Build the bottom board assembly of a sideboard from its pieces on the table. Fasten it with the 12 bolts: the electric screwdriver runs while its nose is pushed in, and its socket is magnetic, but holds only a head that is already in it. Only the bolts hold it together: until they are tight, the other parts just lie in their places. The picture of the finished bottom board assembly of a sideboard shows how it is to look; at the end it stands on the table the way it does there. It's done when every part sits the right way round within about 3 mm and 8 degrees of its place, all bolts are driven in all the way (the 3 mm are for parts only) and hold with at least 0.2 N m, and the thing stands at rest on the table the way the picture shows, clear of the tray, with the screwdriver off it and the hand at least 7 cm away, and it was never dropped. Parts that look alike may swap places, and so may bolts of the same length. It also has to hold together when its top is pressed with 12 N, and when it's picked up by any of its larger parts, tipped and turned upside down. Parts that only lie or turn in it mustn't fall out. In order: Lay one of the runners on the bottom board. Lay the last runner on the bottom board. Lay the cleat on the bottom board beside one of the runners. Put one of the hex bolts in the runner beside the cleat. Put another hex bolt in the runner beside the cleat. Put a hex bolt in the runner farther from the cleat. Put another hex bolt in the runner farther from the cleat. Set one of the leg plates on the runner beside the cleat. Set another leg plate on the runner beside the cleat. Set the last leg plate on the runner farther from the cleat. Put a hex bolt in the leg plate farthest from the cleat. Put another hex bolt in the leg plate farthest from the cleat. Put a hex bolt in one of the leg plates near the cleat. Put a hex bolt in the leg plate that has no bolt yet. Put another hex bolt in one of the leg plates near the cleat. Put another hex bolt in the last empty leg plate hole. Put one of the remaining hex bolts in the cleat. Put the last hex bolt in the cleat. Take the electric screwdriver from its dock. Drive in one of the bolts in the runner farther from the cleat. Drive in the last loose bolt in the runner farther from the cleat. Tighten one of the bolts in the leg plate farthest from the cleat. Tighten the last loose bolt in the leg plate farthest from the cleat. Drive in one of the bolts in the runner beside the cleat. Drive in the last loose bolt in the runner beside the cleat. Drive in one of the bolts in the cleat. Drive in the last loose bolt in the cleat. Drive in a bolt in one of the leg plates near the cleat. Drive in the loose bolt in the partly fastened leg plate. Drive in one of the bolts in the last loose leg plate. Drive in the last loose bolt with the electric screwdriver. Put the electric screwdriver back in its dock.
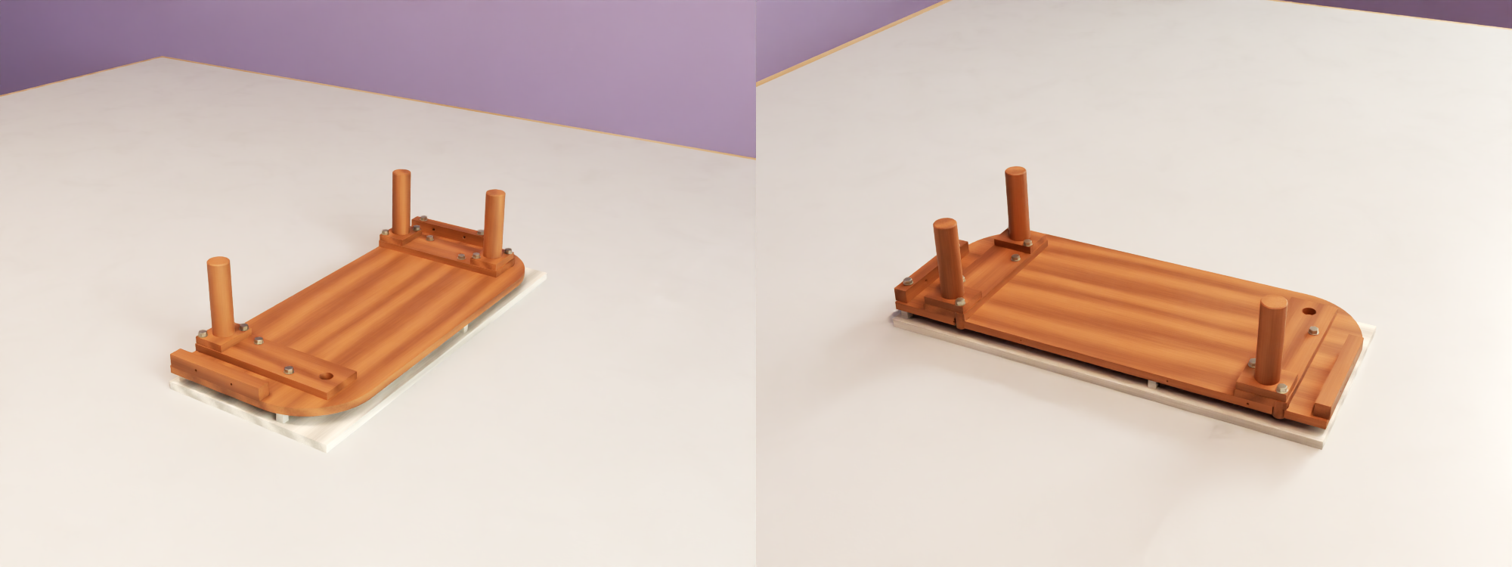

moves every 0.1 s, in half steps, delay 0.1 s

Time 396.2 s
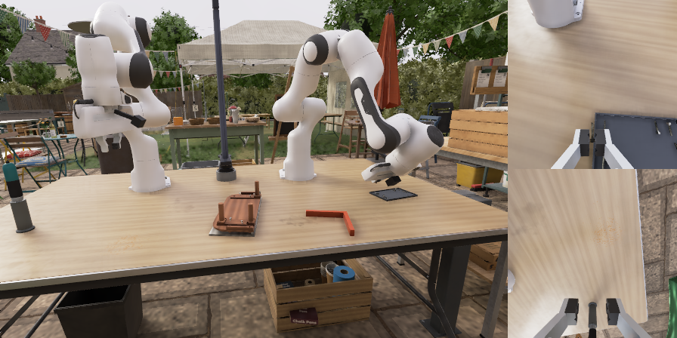C515 R401527434500600500484500401031e376427540 L618575494475570567594502533006e576450514

L412468467472500500500
L410474463470500501500
L408478462469502499500
L408482462469502499500
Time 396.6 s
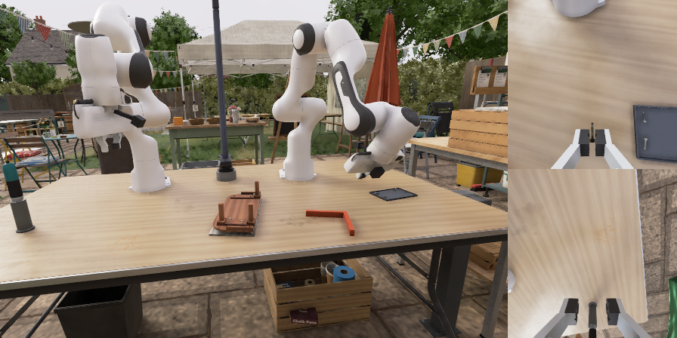C515 R401527434500600500484500401031e376427540 L599569486476581553594507532006e570439526

L408484462469502499500
L406486463469502499500
L405486466469502499500
L405488466469502499500
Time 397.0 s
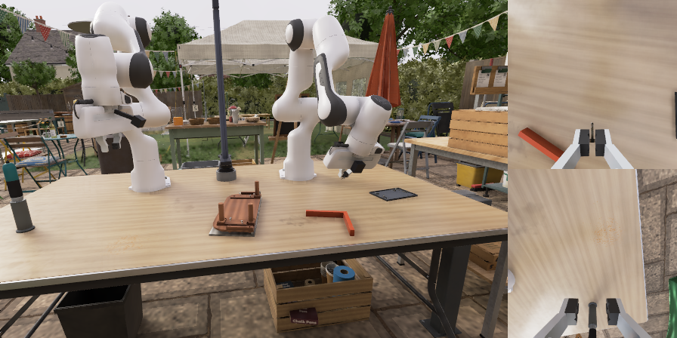C515 R401527434500600500484500401031e376427540 L580565478478591535595512528006e565433538

L405490466469502499500
L404490464469502497500
L405490462469502497500
L405492462469502497500
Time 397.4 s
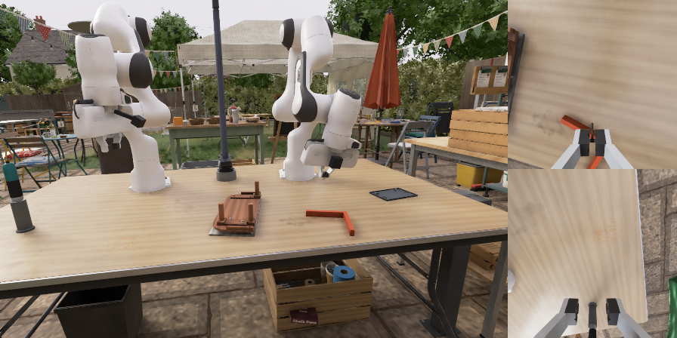C515 R401527434500600500484500401031e376427540 L560563471481597515596516524006e560430545

L405492462469502497500
L403492463469502497500
L402494461470504496500
L402496464469504494500
